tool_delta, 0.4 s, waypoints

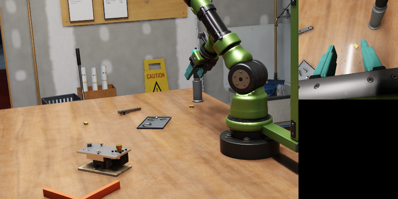R 156 310 1796, -36 71 61, 87 3 49, 50. Camera 455, -1 22 98, 100 7 0

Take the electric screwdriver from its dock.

R536571546465511528500
